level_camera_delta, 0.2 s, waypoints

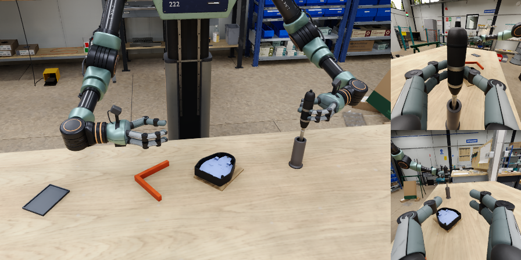R -94 499 818, 99 -1 10, 10 0 -99, 52, tips 0 -35 145, 12 34 147, -12 34 147. L 352 512 947, -84 3 -55, -55 -1 84, 24, tips 0 21 145, 12 -20 145, -12 -20 146. Base. Camera 720, 0 52 85, 100 0 0

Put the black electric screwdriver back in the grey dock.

R500500500500500500499t500500500i500500500m500500500 L499533502500500500485t500472487i500522491m500523490 B500500500
